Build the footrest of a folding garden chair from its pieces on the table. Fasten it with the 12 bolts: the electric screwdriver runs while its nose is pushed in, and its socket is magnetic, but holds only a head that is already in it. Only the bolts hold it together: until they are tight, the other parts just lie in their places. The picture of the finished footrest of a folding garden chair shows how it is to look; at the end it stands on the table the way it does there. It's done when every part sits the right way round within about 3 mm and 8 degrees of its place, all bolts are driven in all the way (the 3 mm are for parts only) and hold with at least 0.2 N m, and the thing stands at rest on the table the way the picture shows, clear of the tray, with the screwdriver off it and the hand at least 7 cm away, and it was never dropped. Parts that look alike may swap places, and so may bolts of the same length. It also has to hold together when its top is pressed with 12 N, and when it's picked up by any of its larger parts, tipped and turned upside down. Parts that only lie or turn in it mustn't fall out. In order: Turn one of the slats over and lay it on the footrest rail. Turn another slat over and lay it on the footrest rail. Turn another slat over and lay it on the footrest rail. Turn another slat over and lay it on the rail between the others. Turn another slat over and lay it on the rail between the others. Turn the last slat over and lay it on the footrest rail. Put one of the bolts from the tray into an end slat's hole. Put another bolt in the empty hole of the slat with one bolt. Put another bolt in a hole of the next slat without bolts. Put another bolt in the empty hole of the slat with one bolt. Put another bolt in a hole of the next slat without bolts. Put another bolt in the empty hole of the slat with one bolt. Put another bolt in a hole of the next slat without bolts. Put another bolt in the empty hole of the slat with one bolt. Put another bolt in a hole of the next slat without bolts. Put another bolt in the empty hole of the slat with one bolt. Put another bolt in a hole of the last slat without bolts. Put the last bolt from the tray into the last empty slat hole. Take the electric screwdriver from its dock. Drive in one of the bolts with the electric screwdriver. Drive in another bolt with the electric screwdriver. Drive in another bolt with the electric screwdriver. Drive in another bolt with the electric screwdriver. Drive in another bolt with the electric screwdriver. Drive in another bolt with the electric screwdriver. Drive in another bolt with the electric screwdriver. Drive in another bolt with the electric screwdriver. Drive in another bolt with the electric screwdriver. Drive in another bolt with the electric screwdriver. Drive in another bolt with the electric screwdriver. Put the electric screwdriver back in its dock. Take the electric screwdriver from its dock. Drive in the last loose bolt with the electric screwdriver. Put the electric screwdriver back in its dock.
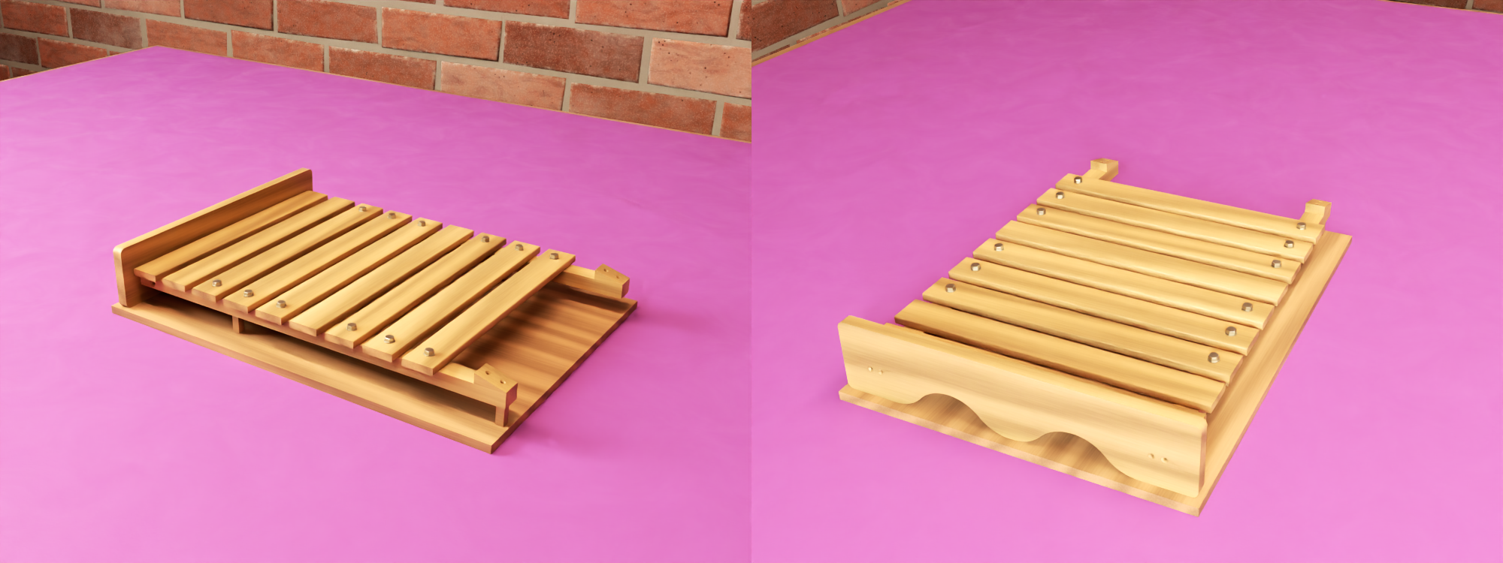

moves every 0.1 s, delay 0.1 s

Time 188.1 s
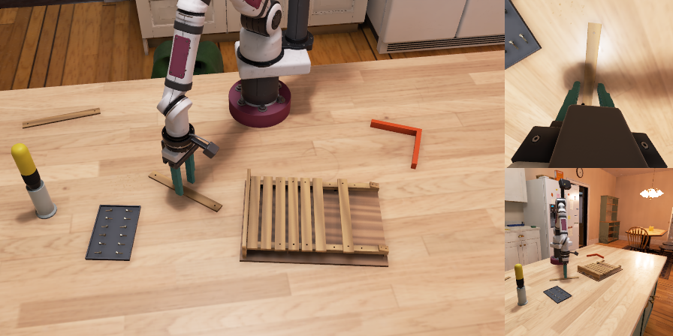C548 R460744458499600501554500584034

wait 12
R501502500
R501505500
R500506500
R500507500
R500506500
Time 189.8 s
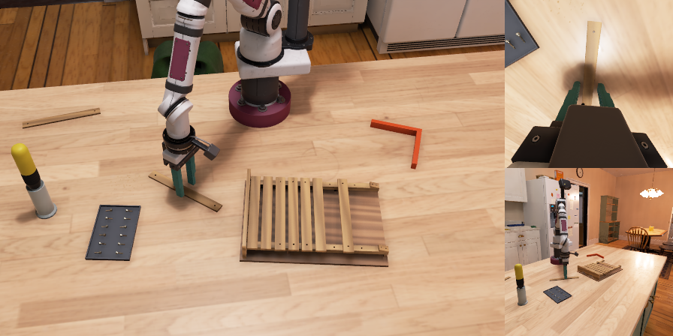C548 R460746459499600501554500584034

R500504500500500500497
R500502500500500500496
R500501500500500500497
hold
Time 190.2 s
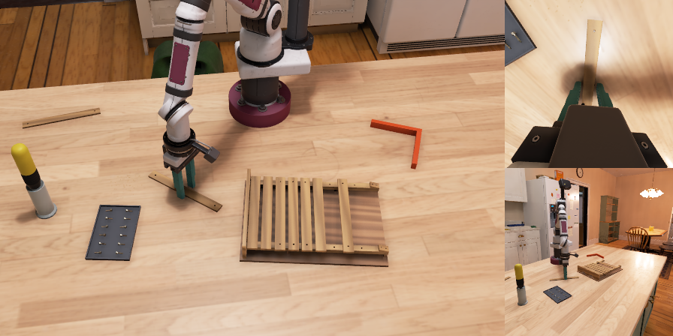C548 R460748459499600501554500584030

R500500500500500500497
hold
R500500500500500500497
hold
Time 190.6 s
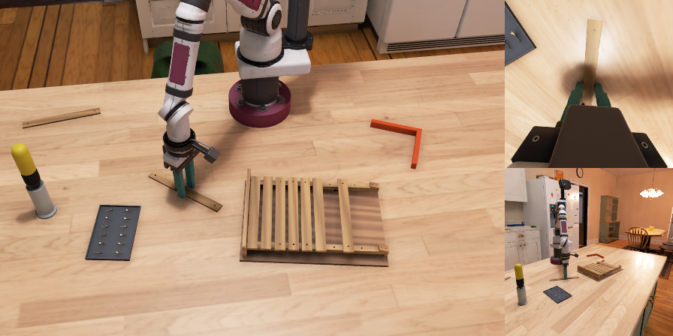C548 R460748459499600501554500584025

R500500500500500500497
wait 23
R500498500
R500494500
R501486500500499500500
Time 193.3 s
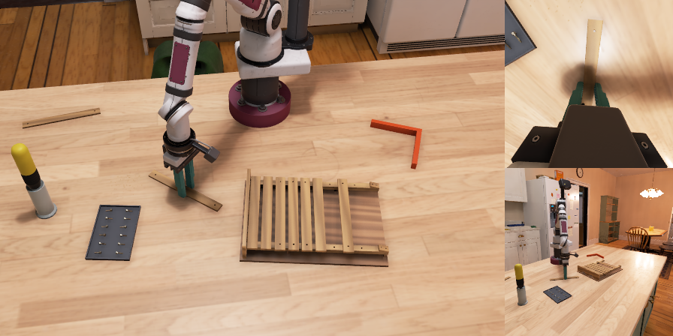C548 R460747459499600501554500584021

R504478499500496500500
R509474497500492500500
R514476496500489500500
R518480496500486500500
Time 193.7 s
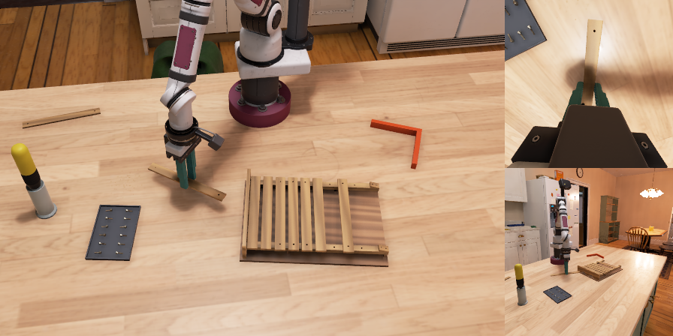C548 R463738458498600500547501588021

R520482495500483500500
R521485494501481499500
R523489494501481499500
R525491493500481499500
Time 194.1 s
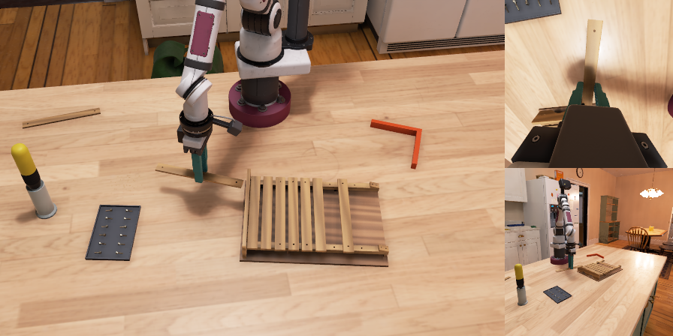C548 R472730455498600500522500597021

R526492493500481499500
R526493493500481499500
R526494493500481499500
R526494494500481499500
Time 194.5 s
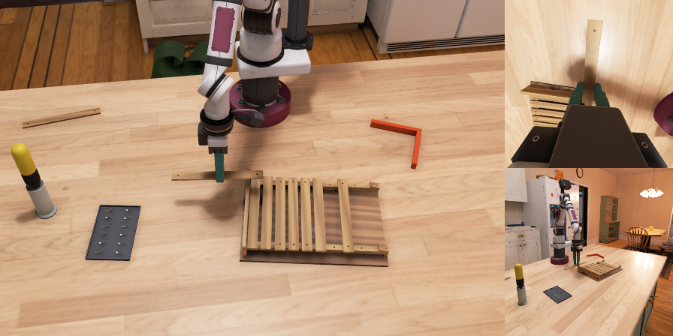C548 R483727452498600500494500600021

R527494494500481499500
R527495494500481499500
R526496493500481500500
R526496493500481500500
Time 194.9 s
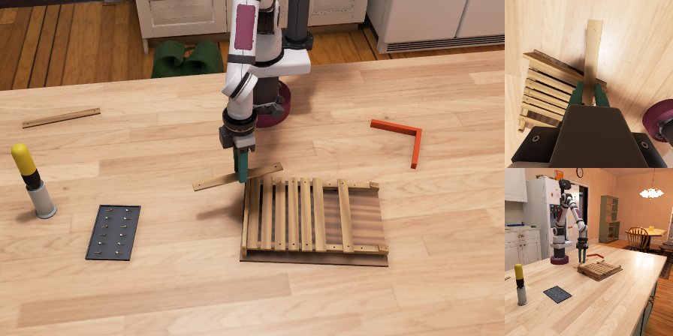C548 R494724449498600499466500594021

R527497494500481499500
R527498494500481499500
R527498494500481499500
R528498494500481499500
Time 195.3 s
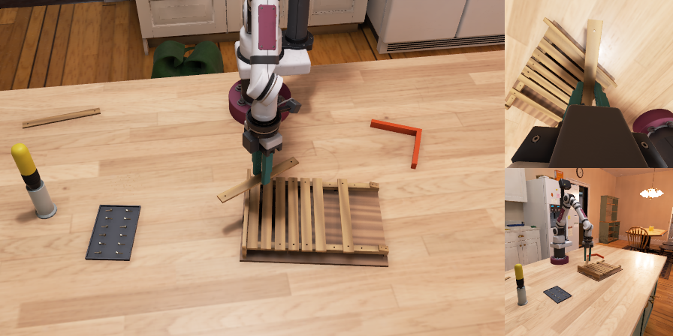C548 R506723446498600499440500580021

R528498495500481499500
R527499494500481499500
R526500493500481499500
R526500493500481499500
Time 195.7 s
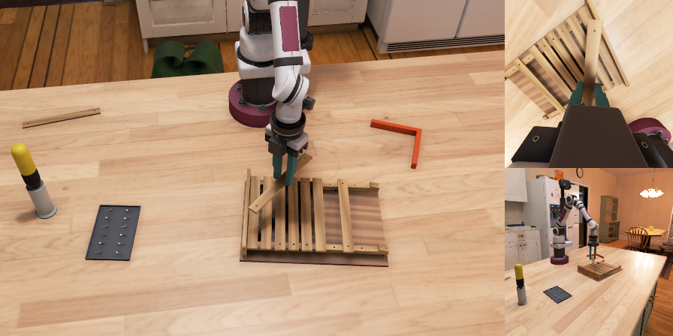C548 R517722444498600499420500560021

R526501494500481499500
R527502494500481499500
R527503493500481499500
R526505493500482500500
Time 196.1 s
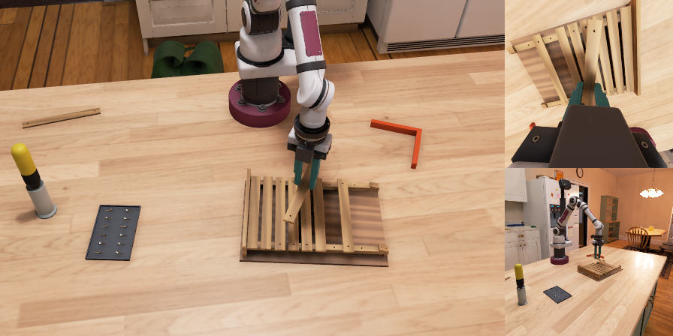C548 R529723441499600499406500535021

R526509494500483500500
R524513494500485499500
R521518495500488499500
R516521496499492499500
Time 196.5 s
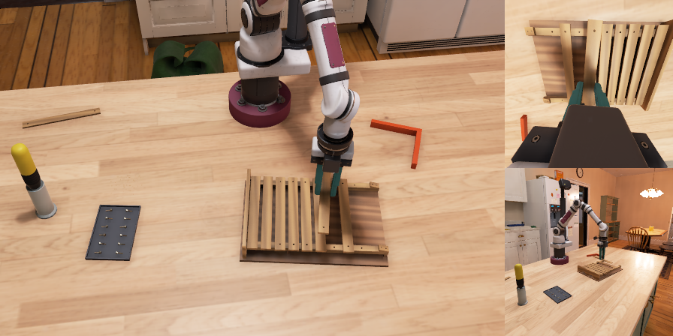C548 R540727438499600499401499511021

R510521497499496499500
R505517497
R502512498
R501507499
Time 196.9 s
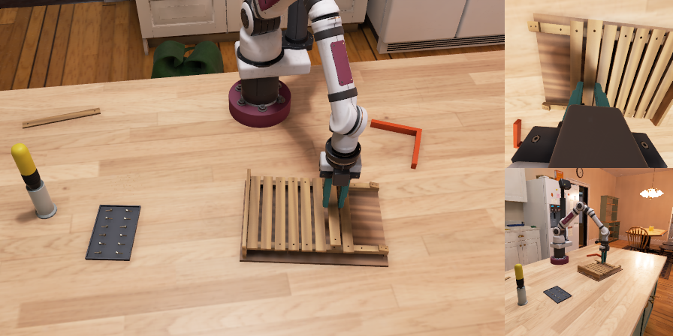C548 R544735436499600499400499505021

R500503500
hold
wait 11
R500501500
R500503500
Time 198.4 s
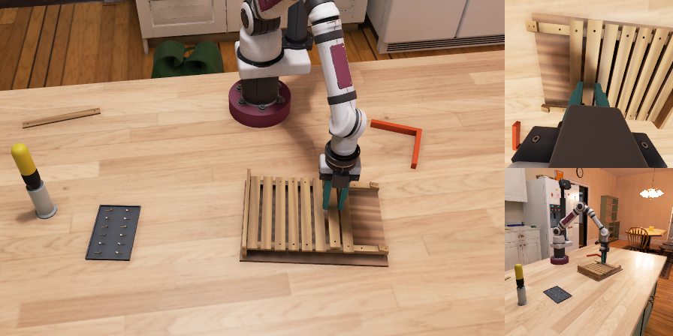C548 R544737436500600498400500505021

R500505500
R500505500
R500504500
R500504500
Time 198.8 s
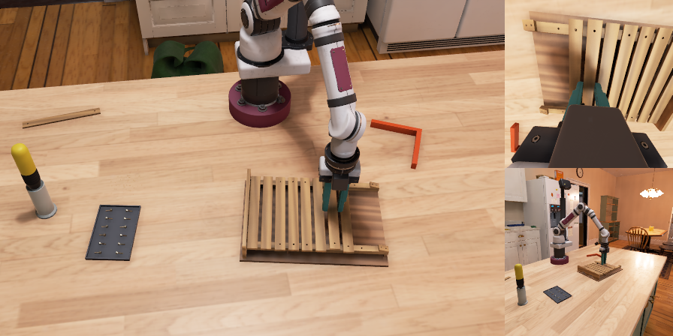C548 R544738436500600498400500505021

hold
R500501500
hold
hold
hold
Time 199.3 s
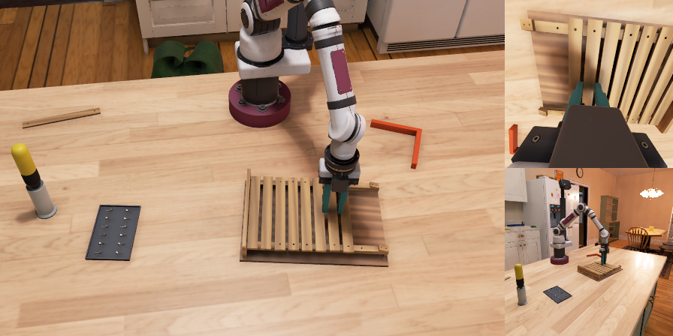C548 R544740436500600498400500505021

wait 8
R500500500500500500505
hold
hold
hold
hold
R500498500
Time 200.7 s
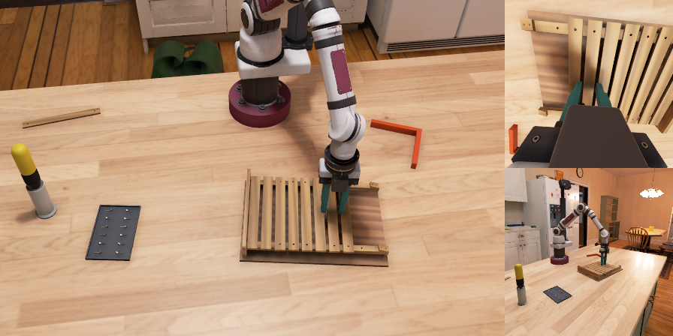C548 R544740436500600498400500505026

R500495500
R500490500
R499488500
R500489500
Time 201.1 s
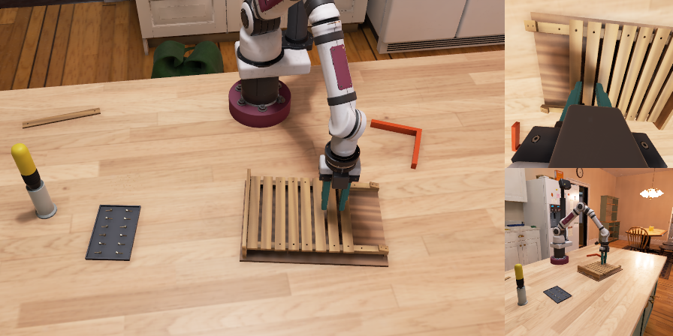C548 R544736436500600498400500505026

R500491500
hold
R500499500
hold
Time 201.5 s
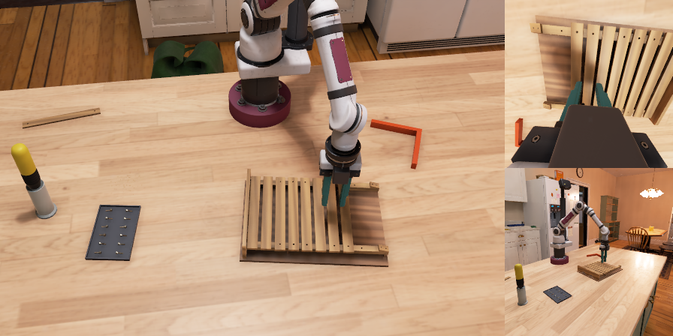C548 R544733436500600498400500505026

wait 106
R499499501
R495499503
R490498506500501500507
R483497510
R476496514500502500500
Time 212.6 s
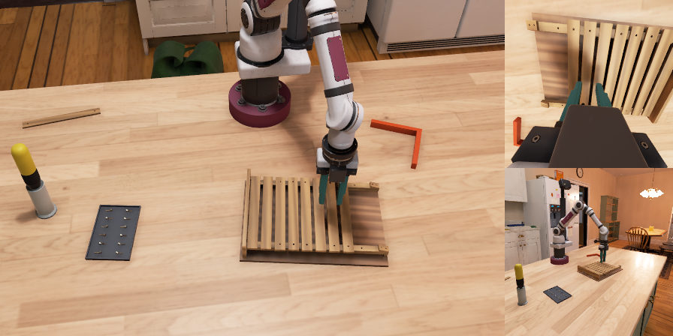C548 R541733438500600498400500506026

R468495520500504500500
R462494524501507501500
R459494527501509501500
R457494528501511501500
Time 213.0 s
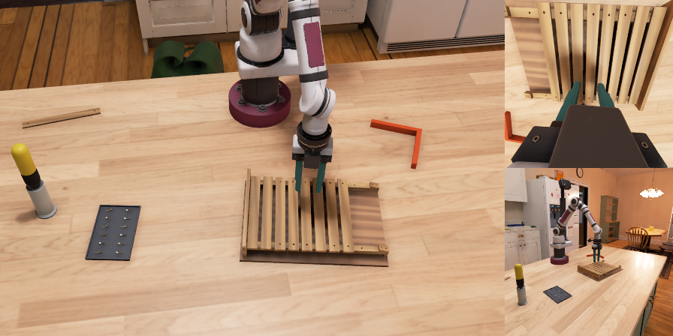C548 R528731446500600498401501512033

R455494529501512501500
R455495528501512501500
R455496528501512501500
R455497528501512502500
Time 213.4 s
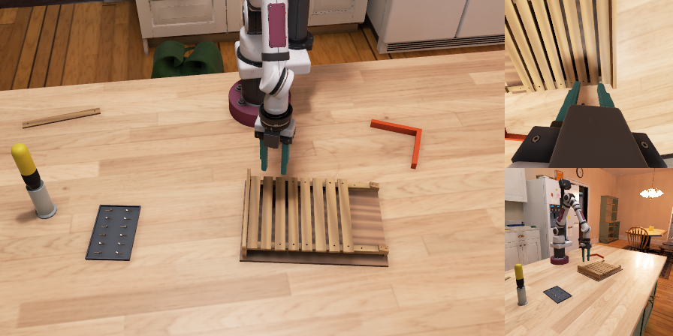C548 R509728459501600498404502529033

R456497528501512502500
R456498528501512501500
R455498528501512501500
R455498528502513502500
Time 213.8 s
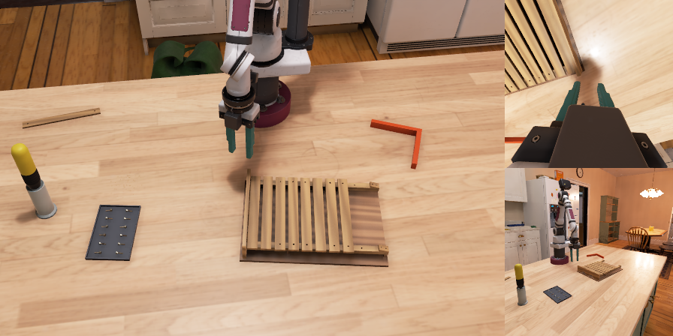C548 R490727471501600497411502546033

R455499528502513502500
R455499529501512502500
R454499530501512502500
R455500529502512502500
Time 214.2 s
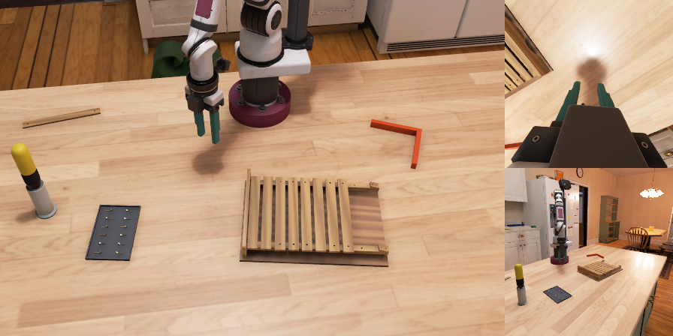C548 R471726484501600497421502561033

R455502529502512502500
R454503528502512502500
R454502528502512502500
R455501529502512502500
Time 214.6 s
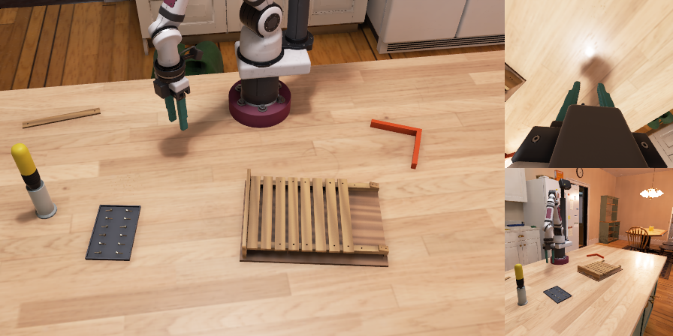C548 R452727496501600498434502575033

R455501529501512502500
R454502529501513501500
R453503530502513501500
R453504530502512502500
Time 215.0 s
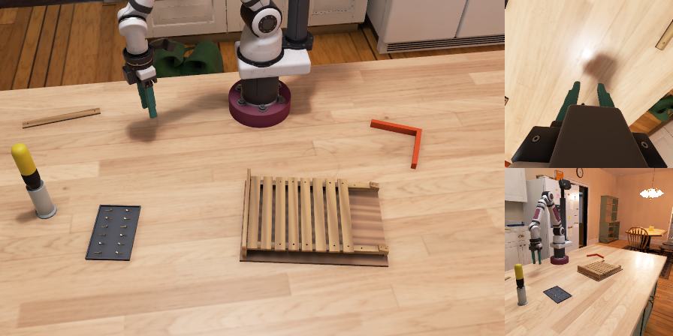C548 R433728509500600498449502586033

R454506530501511502500
R455508529501511501500
R457510526501509501500
R461512523501506502500
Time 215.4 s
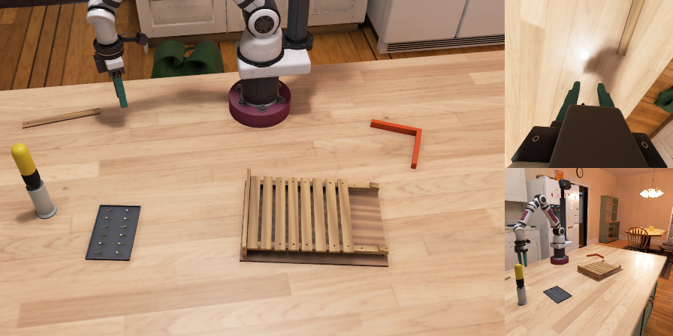C548 R413730522500600498464502593033

R467516520501504502500
R474519516501503501500
R483519511
R491517506
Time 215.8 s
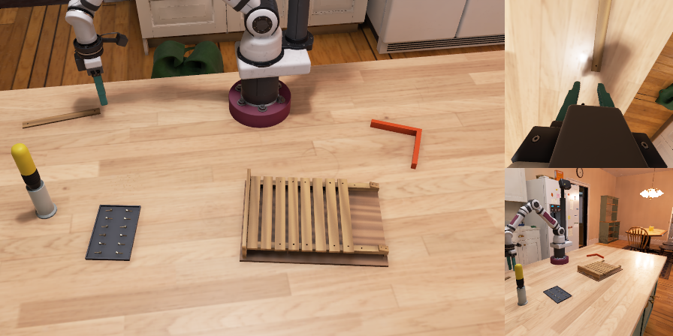C548 R400737530500600499471501596033

R495513503
R497508501
R498503500
hold
